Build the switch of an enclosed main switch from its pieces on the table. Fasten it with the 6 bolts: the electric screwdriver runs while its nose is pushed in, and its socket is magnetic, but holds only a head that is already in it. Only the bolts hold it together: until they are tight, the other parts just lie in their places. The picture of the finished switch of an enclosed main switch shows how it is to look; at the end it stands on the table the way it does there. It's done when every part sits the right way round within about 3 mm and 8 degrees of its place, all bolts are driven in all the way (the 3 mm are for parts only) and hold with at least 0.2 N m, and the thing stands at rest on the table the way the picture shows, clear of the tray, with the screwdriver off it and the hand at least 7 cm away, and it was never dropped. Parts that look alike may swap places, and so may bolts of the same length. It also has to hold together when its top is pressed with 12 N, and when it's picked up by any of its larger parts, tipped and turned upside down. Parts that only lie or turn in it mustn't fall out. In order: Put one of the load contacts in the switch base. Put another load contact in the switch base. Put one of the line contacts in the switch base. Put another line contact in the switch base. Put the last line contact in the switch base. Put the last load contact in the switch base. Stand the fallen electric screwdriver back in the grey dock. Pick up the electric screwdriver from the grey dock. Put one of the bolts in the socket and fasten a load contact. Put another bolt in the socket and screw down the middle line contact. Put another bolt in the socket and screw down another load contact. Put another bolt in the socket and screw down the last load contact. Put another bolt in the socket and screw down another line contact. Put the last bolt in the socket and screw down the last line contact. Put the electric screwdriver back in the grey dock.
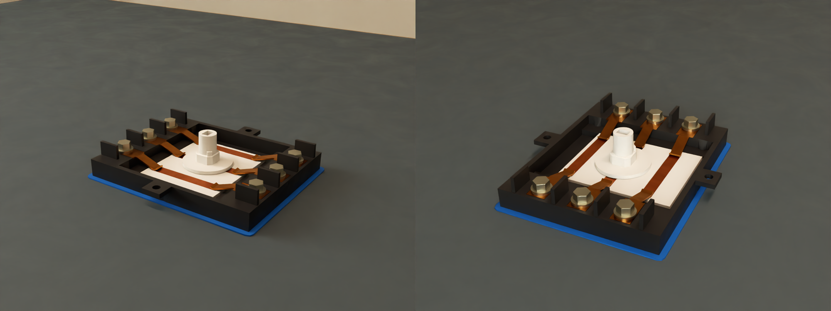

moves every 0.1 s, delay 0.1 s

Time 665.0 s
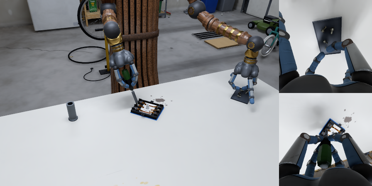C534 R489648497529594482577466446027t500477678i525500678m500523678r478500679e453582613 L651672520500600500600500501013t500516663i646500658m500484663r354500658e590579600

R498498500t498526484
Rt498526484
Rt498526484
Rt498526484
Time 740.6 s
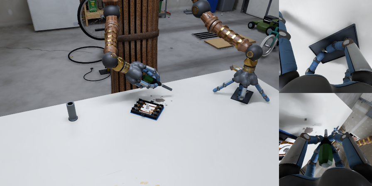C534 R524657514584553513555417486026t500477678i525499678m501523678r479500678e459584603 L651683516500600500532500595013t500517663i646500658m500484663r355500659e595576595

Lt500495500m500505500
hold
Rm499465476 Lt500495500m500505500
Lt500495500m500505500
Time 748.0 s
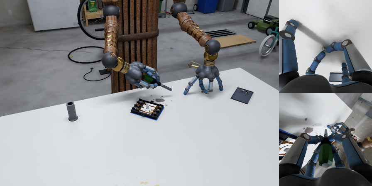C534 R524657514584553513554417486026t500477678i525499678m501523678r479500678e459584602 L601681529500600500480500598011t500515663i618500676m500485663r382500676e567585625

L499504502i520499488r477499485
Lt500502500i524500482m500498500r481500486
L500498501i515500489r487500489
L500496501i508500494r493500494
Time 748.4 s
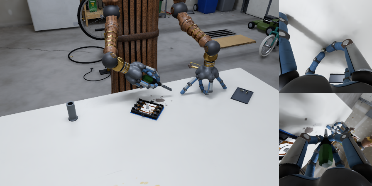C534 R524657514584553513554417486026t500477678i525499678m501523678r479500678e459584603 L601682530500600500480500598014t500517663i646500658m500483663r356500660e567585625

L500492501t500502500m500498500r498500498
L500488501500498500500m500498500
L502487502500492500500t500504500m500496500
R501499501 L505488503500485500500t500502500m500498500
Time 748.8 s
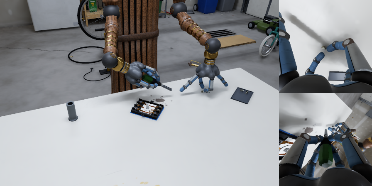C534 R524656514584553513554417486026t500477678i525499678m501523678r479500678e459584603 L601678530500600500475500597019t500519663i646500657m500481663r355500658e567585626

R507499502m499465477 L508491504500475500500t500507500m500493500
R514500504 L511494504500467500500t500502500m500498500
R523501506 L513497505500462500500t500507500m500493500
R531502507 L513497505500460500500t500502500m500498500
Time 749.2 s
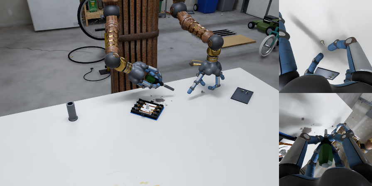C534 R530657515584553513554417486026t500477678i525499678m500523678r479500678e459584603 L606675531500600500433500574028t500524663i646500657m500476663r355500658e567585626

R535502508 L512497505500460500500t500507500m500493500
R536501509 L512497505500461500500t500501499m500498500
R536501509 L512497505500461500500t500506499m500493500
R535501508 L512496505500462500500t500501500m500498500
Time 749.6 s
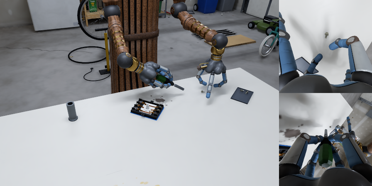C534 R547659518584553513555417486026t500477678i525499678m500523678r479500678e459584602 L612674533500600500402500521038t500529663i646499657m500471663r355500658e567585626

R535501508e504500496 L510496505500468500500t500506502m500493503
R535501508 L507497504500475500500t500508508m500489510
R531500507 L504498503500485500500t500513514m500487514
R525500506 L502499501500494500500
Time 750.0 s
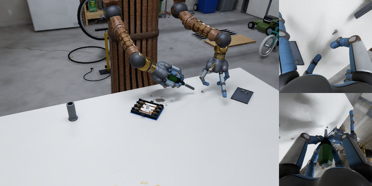C534 R562660522584553514555418486026t500477678i525499678m500523678r479500678e460584600 L615673535500600500402500481060t500539671i646499657m500460672r355500658e568585626

R515499503 Lm500496505
R506499501 L499499501
hold
Rm500465478
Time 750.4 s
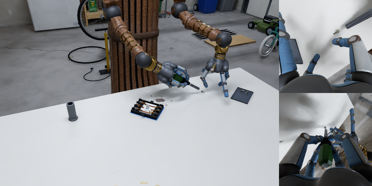C534 R567660523584553513555417486026t500477678i525499678m500523678r479500678e460584598 L616673535500600500402500480069t500544677i646499657m500455677r355500658e568585626

hold
hold
Rm500465477
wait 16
Rr536499476
hold
hold
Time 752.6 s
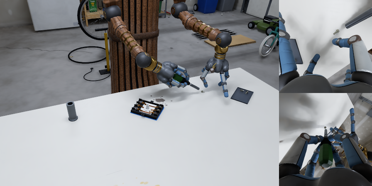C534 R567660523584553513555417486026t500477678i525499678m501523678r479500679e461584598 L616673535500600500402500480069t500544677i646499657m500455677r355500658e568585626

hold
Rr536499475
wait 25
R500499501 L498501499
R501500501 L497503497
R503502501 L495505495
R504503500 L494507493
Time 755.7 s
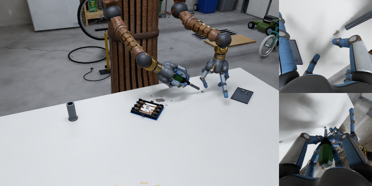C534 R567661523584553513555417486026t500477678i525499678m501523678r479500679e461585598 L615674534500600500402500480069t500544677i646499657m500455677r355500658e568585625

R504503501499500501500 L495508494
R504503501 L497506497
R504502501500499501500 L498504500
R504502502500499501500 L499503501
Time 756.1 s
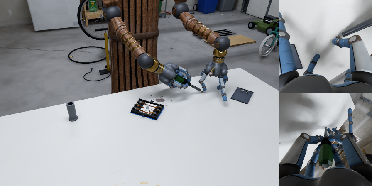C534 R570663523583554513555418486026t500477678i525499678m501523678r479500679e460585595 L613678531500600501402500480069t500544677i646499657m500455677r355500658e569585623

R503502502 L499502501
R504502502500500501500 L500501501
R504501501
R504500501 L499501500500501499500
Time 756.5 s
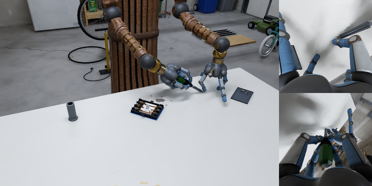C534 R572664523582555513557419487026t500477678i525499678m501523678r479500679e460585593 L613678531500600500402500480069t500544677i646499657m500455677r355500658e569585623

R503499500503502500500 L499500500t500501500
R501499500507505501500 L499500501
R501500501514509502500
R500500501519513503500
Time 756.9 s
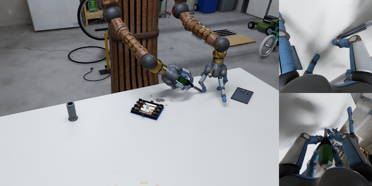C534 R573664523582555514557421477026t500477678i525499678m500523678r479500679e461585592 L613679531500600500402500481068t500543676i646499657m500455677r355500658e569585623

R500501501522515503500 Lt500503501
R500501501523515503500
R500500501522515504500
R500500502522515504500 Lt500504501
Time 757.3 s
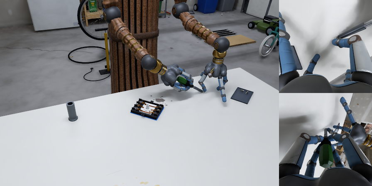C534 R573665523582555514551438441026t500477677i524500678m500523678r479500679e461585593 L613679531500600500402500481068t500543676i646499657m500455677r355500658e569585623

R500500502523515503500
R499500501522515503500 Lt500504502
R499501500519512502500
R499501501514508501500
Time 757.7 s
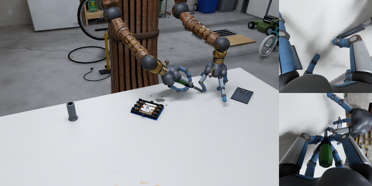C534 R573666523582555514537466414026t500477678i524500678m500523678r478500679e461585592 L613678531500600500402500481068t500544676i646499657m500455677r355500658e569585623

R498502500501500497500
R497503500487492494500 L499501501500500500500
R497503500479488492500 Lt500505502
R498503500476486491500
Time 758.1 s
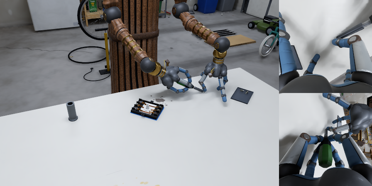C534 R573667523585551514538459417026t500477678i524500678m500523678r478500679e461585591 L614678531500600500402500481068t500543677i646499657m500455677r355500658e569585623

R498504501476486491500
R498504501476487491500
R498504500478489492500r536500475
R498504500483492493500 Lt500505502
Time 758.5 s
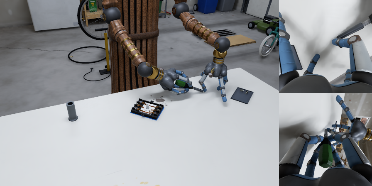C534 R572669523589543515544427447026t500477678i524500678m500523678r478500679e460585587 L614678531500600500402500481068t500543677i646499657m500455677r355500658e569585623

R498504500495497495500i463499474 Lt500506501
R499504500507503497500m502465476
R499504500514506498500
R499504501516506499500i463499475 L498501501t500505502
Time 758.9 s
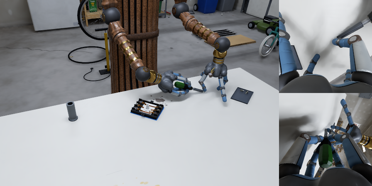C534 R571671523592537515539423449026t500477677i524500678m500523678r478500679e460585583 L614678531500600500402500481069t500545677i646499657m500455677r355500658e569585623

R500503501513505499500 L498500501
R500501502509503499500 L498498502
R500499502505502500500 L499496502
L501495503
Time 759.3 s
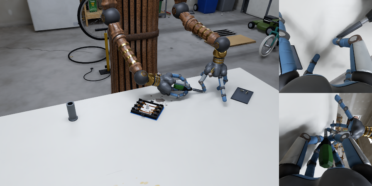C534 R571672523593533516535433435026t500477677i524499678m501523678r479500679e460585581 L613678532500600500402500481071t500546678i646499657m500455677r355500658e569585623

R500496501500500501500 L503492505t500502501
R498493500500500502500 L505491506t500499500
R496490500500500504500m501465477 L505492505t500496499
R496488500499500505500 L504493504
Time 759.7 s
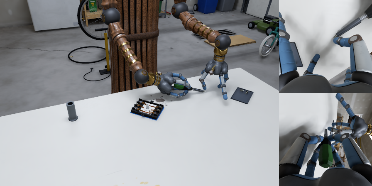C534 R571670523592536515537434434026t500477677i524499678m501523678r479500679e460585585 L615675533500600500402500481073t500548679i646499657m500455677r355500658e568585625

R495486500498500506500 L503496502t500497499
R493483499498500507500e504499520 L501498501
R493482499499500507500
R495483499499500507500
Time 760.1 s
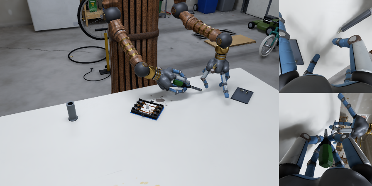C534 R568664522588545515543437436026t500477677i524499678m501523678r479500679e461585594 L616673534500600500402500481070t500545677i646500657m500455677r355500658e568585625

R497489501499500505500
R498495501
hold
hold
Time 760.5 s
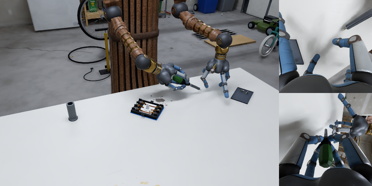C534 R567661522585551514547439436026t500477677i524499678m501523678r479500679e461584597 L616673534500600500402500481069t500545677i646499657m500455677r355500658e568585625

hold
hold
hold
hold
hold
hold
hold
hold
hold
Rm501464476
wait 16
Rm500464476
hold
hold
hold
hold
hold
hold
hold
hold
hold
hold
Rm501464476
hold
hold
hold
Ri464499476
hold
hold
hold
hold
hold
Lt500500499m500501499
R498495498500500501500 L502499500500503500500t500498499m500504499r501500501
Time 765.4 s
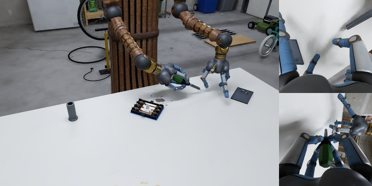C534 R567661522585551514547439436026t500477677i524499678m500523678r479500679e461584597 L616673534500600500402500481069t500545677i646499657m500455677r355500658e568585625

R496490496500500503500 L505499500500508500500t500494498i496501503m500508497r506500505
R494481491499499506500 L512499499500515500500t500488496i494501506m500516494r507500506
R492473486499499509500 L520498499500523500500t500482493i493500506m500524489r508500506
R490465480499499513500 L527498498500531500500t500485493i492500506m500521490r508500506
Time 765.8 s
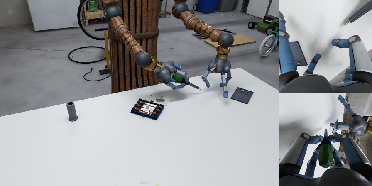C534 R565656519581557514551442437026t500477677i524499678m501523678r479500679e461584597 L621673534500600500400500499050t500536674i642500661m500466673r360500662e571585622

R488460476499498516500 L532498496499536500500t500485491i492500506m500521487r508501506
R486460471499498519500 L534499497500539500500t500508500i507500494m500491496r491500493
R484464468499498522500 L534498497500540499500t500508497m500489499r489500491
R482468465498497523500m500464476 L534498497500540499500t500515501m500488502r489500491
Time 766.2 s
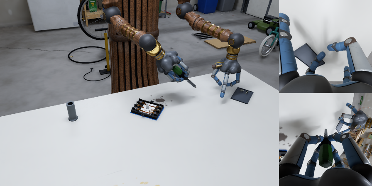C534 R559640507563576514566457439026t500477677i524499678m501523678r479500679e460585584 L635673532499600500416499554025t500526668i639500663m500481661r362500664e578584615

R482472463498497524500r536499475 L534497496500540500500t500501495m500497501
R482479463499497525500 L534497496500540500500t500493496m500504500
R481485463499497525500 L534498496499539499500t500489496m500505500
R480492462499497525500e508480433 L531499497499536499500t500487499m500505500
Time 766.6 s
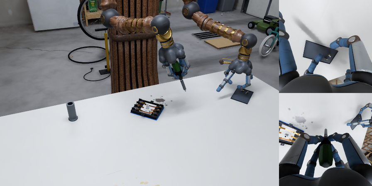C534 R550631491530594514580483443026t500477677i524499678m501523678r479500679e462581556 L651673530499600500463499593034t500529664i646500658m500475663r354500658e587581608

R481499463498497525500 L527499499500532499500t500495500m500505500
R481508464498498525500 L520498500500525499500t500495500m500505500
R483516467499498524500i464500476 L513497500500516499500t500498498m500503498
R485519471499498520500 L507497500500508499500t500494496i496500504m500508494r505500504
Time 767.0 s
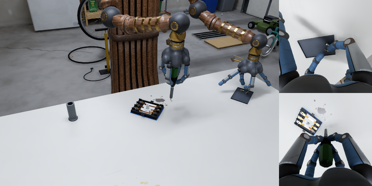C534 R541634475492599513583513446026t500477677i524499678m501523678r479500679e469571532 L662673529499600500507500600019t500520663i646500658m500481663r354500658e593579604

R487519476498498516500 Lt500491494i493500506m500513491r508500506
R490515484498498511500 L499499501i492500506r508500506
R494509491499499506500 L498499501500500500500i492500506m500507496r508500506
R497504497499500503500 Lt500505505i506500495m500491507r494500496
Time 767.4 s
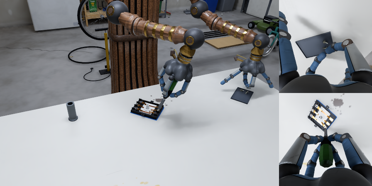C534 R535642465470595511579531448026t500478677i524500678m501523678r479501679e476564523 L663673529500600500512500599000t500511657i638500664m500493655r362500663e594578604

R498500500 L499498501i509500493r493500495
Rm500463475 Lr492500493
hold
Lr498500498
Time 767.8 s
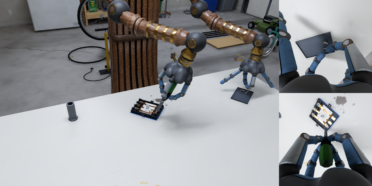C534 R535643464468594511579532448026t500478677i524500678m501523678r479501679e476563523 L663672529500600500512500599013t500516662i645500658m500484662r356500659e594578604

hold
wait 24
Rm499463475
Rr536498475
hold
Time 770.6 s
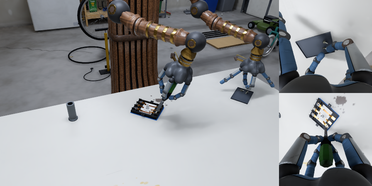C534 R535643464468594510579532448026t500478677i524500678m500523678r479500679e476564523 L663673529500600500512500599014t500517663i646500658m500483663r354500657e594578604

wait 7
Rm500463474
hold
hold
R498499502
R498500505
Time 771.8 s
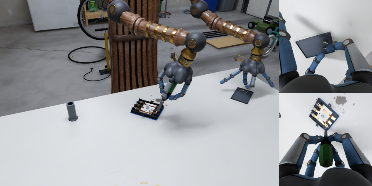C534 R535643465468594510579532448026t500478677i524500678m500523678r479500679e476564523 L663673529500600500512500599014t500517663i646500658m500483663r354500657e594578604

R497502508
R496503509501499500500r537499474
R497503507
R498503505i464499476
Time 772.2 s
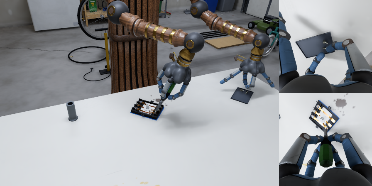C534 R534645468468594511579533449026t500478677i524500678m500523678r479500679e475565526 L663672529500600500512500599014t500517663i646500658m500483663r354500657e594578604

R498503503
R498502501
R499501500
R500500499
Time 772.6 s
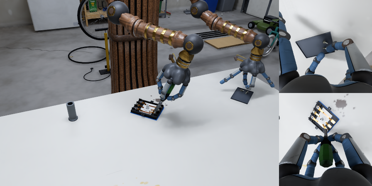C534 R534647468468594511579533449026t500478677i524500678m501523678r479500679e475566526 L663673529500600500512500599014t500517663i646500658m500483663r354500657e594578604

R501499499
R501498499
R502498498
R502498497
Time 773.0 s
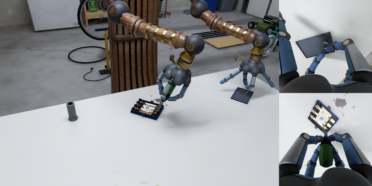C534 R535647467468594511579533449026t500478677i524500678m501523678r479500679e477565525 L663673529500600500512500599014t500517663i646500658m500483663r354500657e594578604

R502498498
R501498499
R500496500500500499500
R499494500
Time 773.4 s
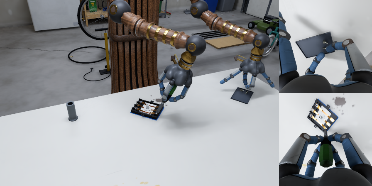C534 R536647466468594511579533449026t500478677i524500678m501523678r479500679e477564524 L663673529500600500512500599014t500517663i646500658m500483663r354500657e594578604

R497491499
R496490497
R497491496
R497494496
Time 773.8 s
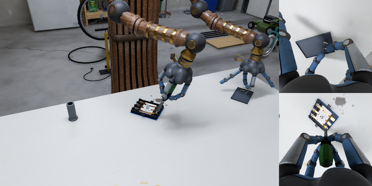C534 R535644465469594511579532449026t500478677i524500678m501523678r479500679e477564523 L663672529500600500512500599014t500517663i646500658m500483663r354500657e594578604

R498496498
hold
R499498501499500499500
hold
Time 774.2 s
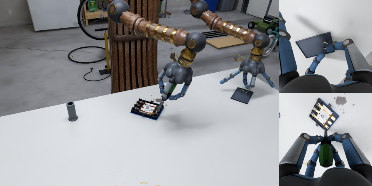C534 R535643464469595511580532448026t500478677i524500678m501523678r479500679e476564523 L663673529500600500512500599014t500517663i646500658m500483663r354500657e594578604

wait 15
Rt500527483
hold
hold
hold
hold
hold
Rm500462474
hold
Ri464500477
hold
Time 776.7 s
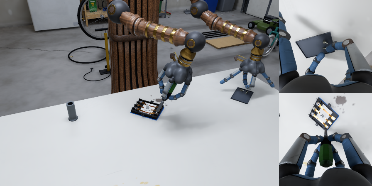C534 R535643464469595511580531448026t500478677i524500678m501523678r479500679e476564523 L663673529500600500512500599014t500517663i646500658m500483663r354500657e594578604

hold
Ri464500476
Rr536499475
hold
hold
hold
hold
Rm499462473
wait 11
R499499502
R499501503
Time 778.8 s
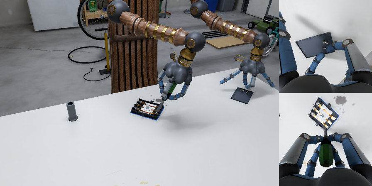C534 R535643464469595511580531448026t500478677i525500678m501523678r479500679e476564524 L663673529500600500512500599014t500517663i646500658m500483663r354500657e594578604

R499503505
R499504506
R499504505
R499502503
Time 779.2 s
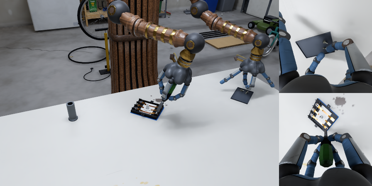C534 R535646466469595511580531448026t500478677i525500678m501523678r479500679e476565525 L663672529500600500512500599014t500517663i646500658m500483663r354500657e594578604

R499501502
R499501501
R499501501
hold
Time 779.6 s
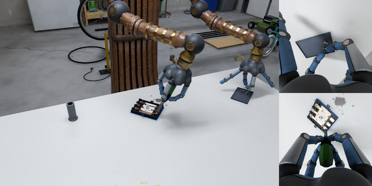C534 R535647467469595511580532448026t500478677i525500678m501523678r479500679e476565525 L663673529500600500512500599014t500517663i646500658m500483663r354500657e594578604

R499499500
R500499500
hold
hold
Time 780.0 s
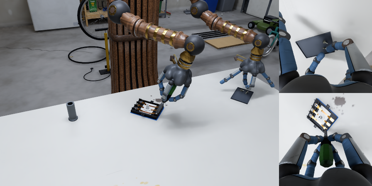C534 R536647467469595511580532448026t500478677i525500678m501523678r479501679e477565525 L663672529500600500512500599014t500517663i646500658m500483663r354500657e594578604

R496498502499500498500
R493497503498500496500
R490497504497500494500
R490497505497500493500e480512513
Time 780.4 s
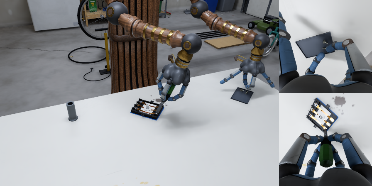C534 R534647467475596508581526448026t500478677i524500678m501523678r479501679e471568529 L663673529500600500512500599014t500517663i646500658m500483663r354500657e594578604

R490497505497500493500
R489498505496500492500
R489499506496500492500
R488498506496500492500t499526483
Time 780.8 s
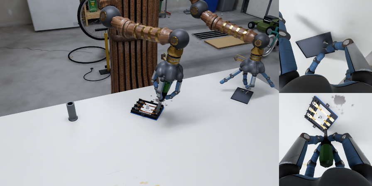C534 R530646469486599503584513447026t500478677i525500678m501523678r479500679e463575539 L663672529500600500512500599014t500517663i646500658m500483663r354500657e594579604

R488498506496500492500
R489499506496500492500
R490499505497501494500
R493499503498501496500
